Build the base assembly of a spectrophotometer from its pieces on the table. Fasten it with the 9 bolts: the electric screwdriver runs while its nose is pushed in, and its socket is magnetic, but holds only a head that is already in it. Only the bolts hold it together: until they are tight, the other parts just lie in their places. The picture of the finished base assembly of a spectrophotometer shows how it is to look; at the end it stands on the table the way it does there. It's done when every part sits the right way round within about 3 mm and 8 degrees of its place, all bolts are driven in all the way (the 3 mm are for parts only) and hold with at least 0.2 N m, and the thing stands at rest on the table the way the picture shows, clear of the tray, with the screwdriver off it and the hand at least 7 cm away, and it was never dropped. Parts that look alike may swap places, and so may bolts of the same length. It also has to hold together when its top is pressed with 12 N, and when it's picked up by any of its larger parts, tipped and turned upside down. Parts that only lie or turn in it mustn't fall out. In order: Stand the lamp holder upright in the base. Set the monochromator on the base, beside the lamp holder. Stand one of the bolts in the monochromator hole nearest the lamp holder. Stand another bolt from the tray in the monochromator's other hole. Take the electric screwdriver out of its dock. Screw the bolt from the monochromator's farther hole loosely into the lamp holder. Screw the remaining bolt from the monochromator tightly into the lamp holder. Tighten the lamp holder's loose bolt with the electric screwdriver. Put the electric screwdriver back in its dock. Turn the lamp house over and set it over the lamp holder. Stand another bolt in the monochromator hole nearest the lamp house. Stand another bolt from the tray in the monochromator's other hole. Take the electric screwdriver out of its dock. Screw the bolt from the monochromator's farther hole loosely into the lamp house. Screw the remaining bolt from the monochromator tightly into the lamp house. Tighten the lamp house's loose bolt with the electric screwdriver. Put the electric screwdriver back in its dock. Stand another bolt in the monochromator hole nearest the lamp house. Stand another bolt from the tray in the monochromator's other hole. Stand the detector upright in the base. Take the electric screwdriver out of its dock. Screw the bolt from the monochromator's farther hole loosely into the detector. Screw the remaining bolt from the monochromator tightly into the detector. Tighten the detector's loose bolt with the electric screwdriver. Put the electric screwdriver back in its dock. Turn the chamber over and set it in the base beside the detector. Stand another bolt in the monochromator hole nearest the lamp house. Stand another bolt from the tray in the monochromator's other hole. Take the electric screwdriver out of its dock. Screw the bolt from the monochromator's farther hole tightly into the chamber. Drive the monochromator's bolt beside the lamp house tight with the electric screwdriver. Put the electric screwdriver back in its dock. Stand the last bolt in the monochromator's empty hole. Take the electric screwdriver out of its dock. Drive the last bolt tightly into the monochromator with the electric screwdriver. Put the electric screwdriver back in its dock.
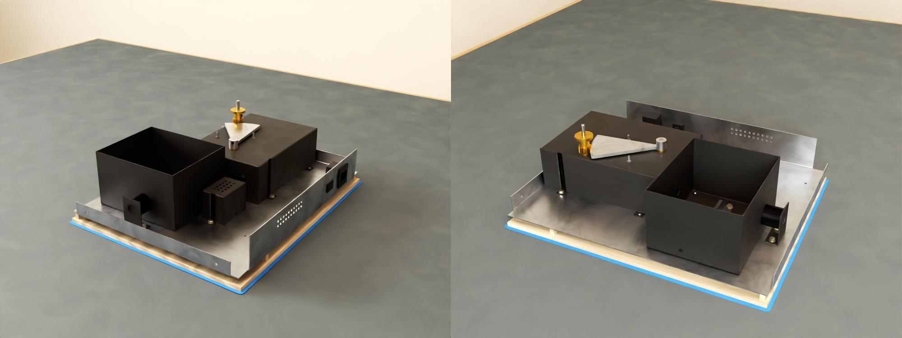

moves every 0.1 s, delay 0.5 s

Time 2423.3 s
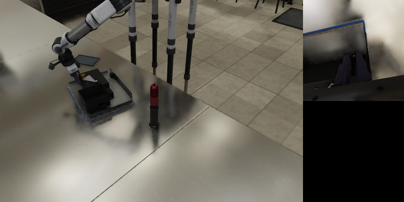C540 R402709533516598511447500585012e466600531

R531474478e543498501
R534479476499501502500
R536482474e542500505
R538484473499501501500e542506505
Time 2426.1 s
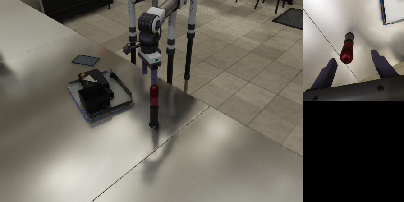C540 R500656465500600501454499589070e534595548

hold
hold
hold
hold
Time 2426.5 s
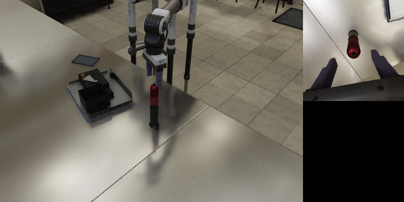C540 R503656462499600500454499589070e533596548

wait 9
R501501500
R501503500
R501509500
R500516501499500501500
R500524501
R501529500
R501531499
R500530500
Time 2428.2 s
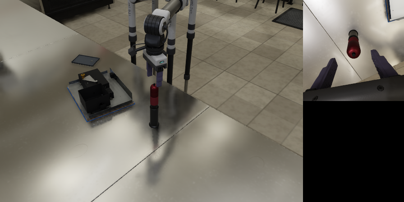C540 R504656462500600500454500589070e533596548

R500525500
R500519500
R500512500
R499506501
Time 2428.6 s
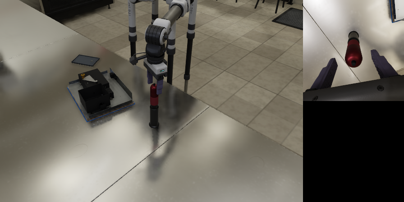C540 R504666463499600500454500589070e535600548

R499502500
hold
hold
hold
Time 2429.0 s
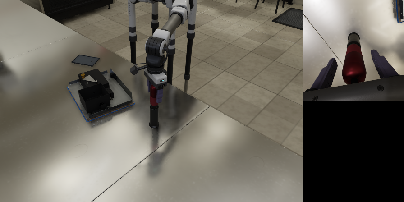C540 R504677462499600500454500589070e536606547

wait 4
R500500500500500500460
R500500500500500500460
R500500500500500500460
hold
hold
R500500500500500500460
R500500500500500500460
R500500500500500500490
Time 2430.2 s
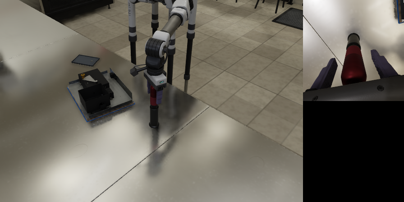C540 R504678462499600499454500589070e536607547

R500500500500500500490
R500500500500500500490
hold
hold
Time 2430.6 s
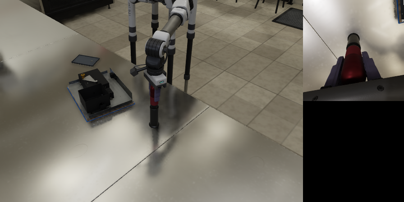C540 R504678462499600500454500589035e536607547

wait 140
R500499500
R500495501
R500488501
R500477500
R500468499
R500462499
R500461500
R500461500
R499463501
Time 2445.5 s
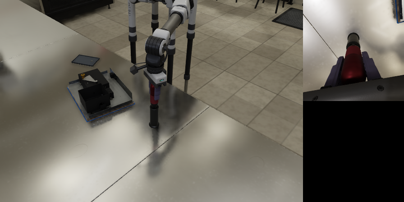C540 R504676463499600500454500589035e536605547

R494469505500502500500
R488475510500503500500
R479484515500505500500
R471492519500507499500
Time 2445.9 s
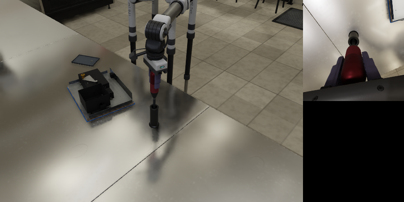C540 R504659462499600500454500589035e535598548

R466498523501508499500
R465500525501509500500
R464500525500509501500
R464499525500508500500
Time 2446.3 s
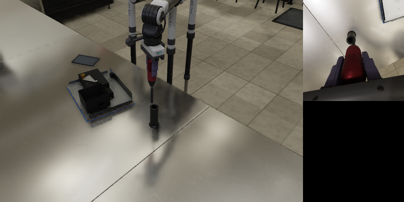C540 R500647465499600499457500590035e534592550

R464499526501509500500e498503497
R463499527501509500500e498509495
R464500526500509500500
R463500526500509500500
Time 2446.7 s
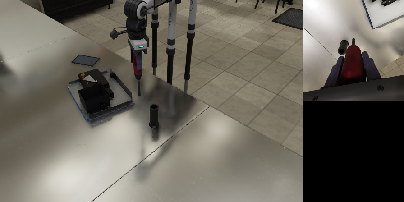C540 R487647474500600500468500595035e534588551

R464499526501509500500
R465499525501509500500
R464499524500508500500
R463499525500508500500
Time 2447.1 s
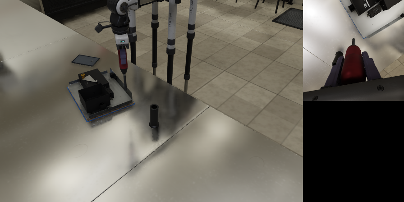C540 R469647486500600500482500598035e534589550

R464499526500509500500
R465499526500509500500
R465500525501509500500
R465501525501509500500
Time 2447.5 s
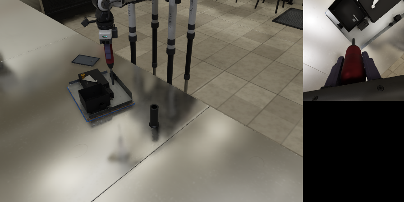C540 R453647497500600501496499600035e529588547

R464501525500509500500
R464501526500509500500
R464500526501509500500
R465501525501508501500
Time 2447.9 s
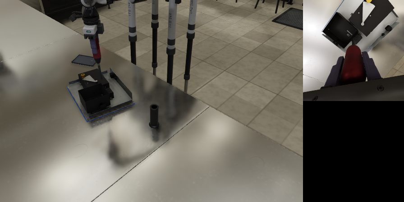C540 R437647508501600501509499600035e521587543

R466505524500508501500
R469512522500508500500
R474520519500507500500
R479526514500505500500
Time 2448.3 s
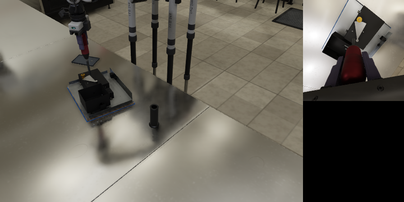C540 R423648518501600501521499598035e510587539

R485529510501503500500
R491528507501502500500
R495521504
R498512501
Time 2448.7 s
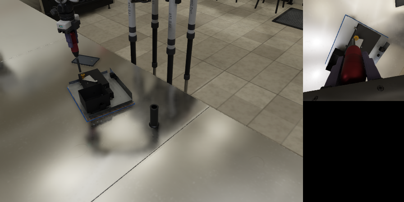C540 R406652529501600501534498594035e497588535

R500504500
hold
hold
R500499500
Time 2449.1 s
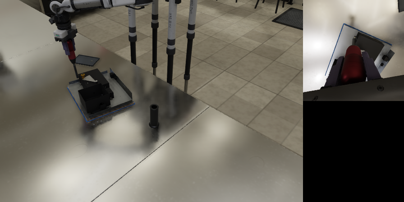C540 R401664533501600502538497592035e490594532

R500499500
hold
hold
hold
hold
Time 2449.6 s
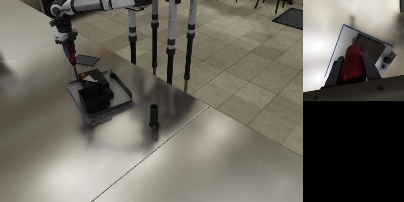C540 R400667533501600502538497592035e489595531

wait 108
R502501500
R504504500499500501500
R505507501
R505509501
R504509501
R502507501
R501503501
R501501501
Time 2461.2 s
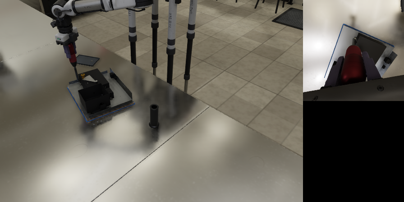C540 R401669533500600501538499592035e490596531

hold
hold
hold
hold
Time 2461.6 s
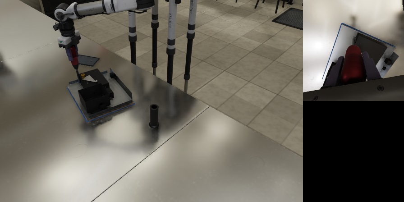C540 R403672533500600501538499592035e492597531

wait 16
R499499500501500499500
hold
R499499501
hold
hold
hold
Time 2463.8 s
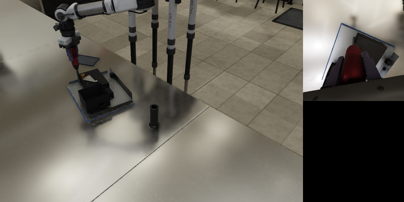C540 R403673534500600501538499592035e492598531

hold
hold
hold
hold
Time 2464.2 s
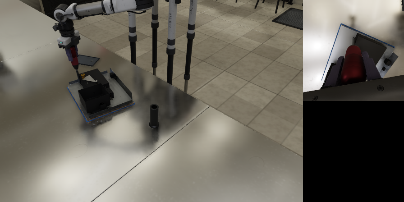C540 R402673534501600502538498592035e491598531

hold
hold
hold
hold
hold
hold
hold
R500498499
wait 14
R500500500
R500502500
R500504500
R500505500
R501505500e501507501
R500499500e501500500
hold
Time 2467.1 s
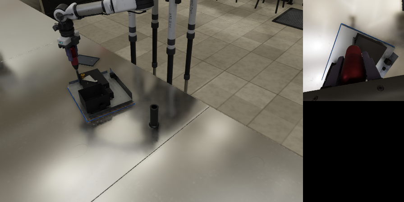C540 R402673534501600502538498592035e491598531

R500499500
hold
hold
hold
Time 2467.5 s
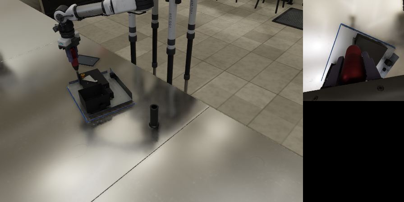C540 R402675534501600502538497592035e491600531

hold
hold
hold
hold
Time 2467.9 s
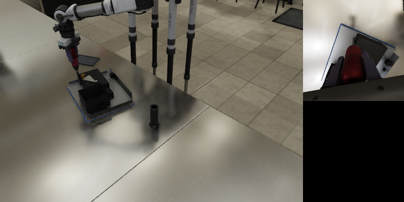C540 R402674534501600502538498592035e491599530

hold
hold
hold
hold
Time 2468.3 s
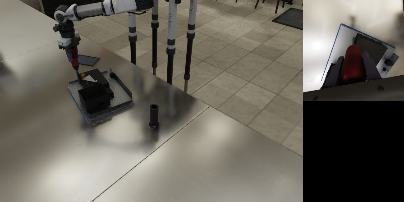C540 R402674534501600502538497592035e491599530

hold
hold
hold
hold
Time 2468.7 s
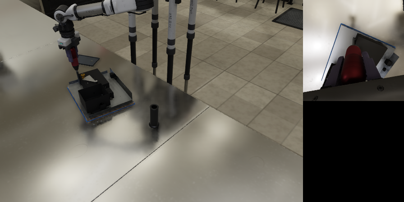C540 R402674534501600502538497592035e491599530

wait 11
R500500500
hold
R500500500
hold
hold
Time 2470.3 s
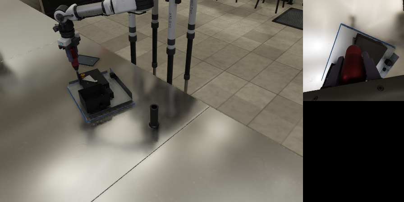C540 R402674534501600502538498592035e491599530

hold
hold
hold
hold
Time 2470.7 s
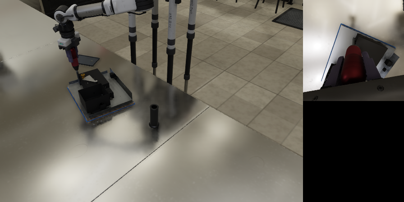C540 R402674534501600502538497592035e491599530

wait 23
R500498500
R500495500
R500493501
R500491501
R500489500
R500487500
R501487500
R501490500
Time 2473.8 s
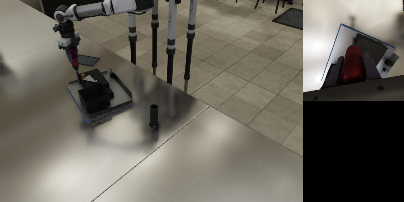C540 R402674534501600502538497592035e491599530

R500492500
hold
hold
hold
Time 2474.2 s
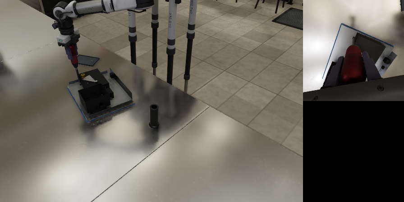C540 R402670534501600502538497592035e491597531

hold
hold
hold
hold
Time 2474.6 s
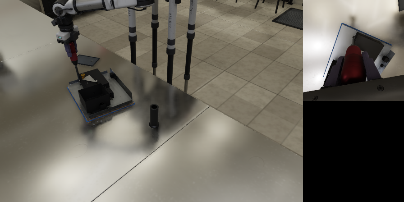C540 R402667534501600502538498592035e492595531

hold
hold
hold
hold
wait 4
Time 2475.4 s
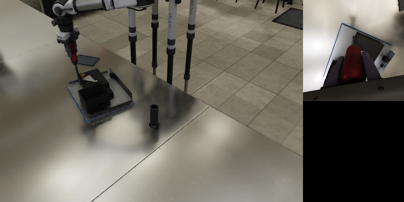C540 R402667534501600502538498592035e492595531

hold
hold
hold
hold
hold
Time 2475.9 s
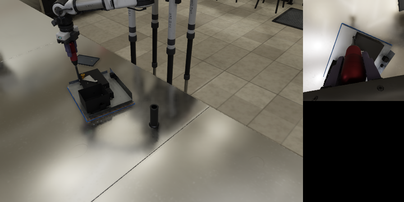C540 R402667534501600502538498592035e492595531

hold
hold
hold
hold
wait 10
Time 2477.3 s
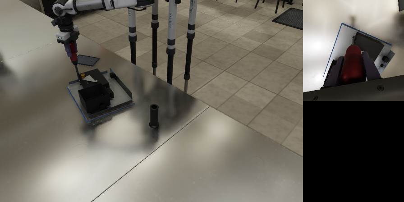C540 R402667534501600502538498592035e492595531

hold
hold
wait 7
R500498500
hold
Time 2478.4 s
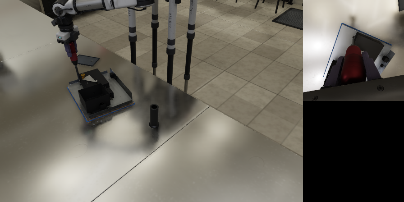C540 R402667534501600502538498592035e492595531

R499496499
R499495499
R501492497
R504487494
R510479491
R515472488
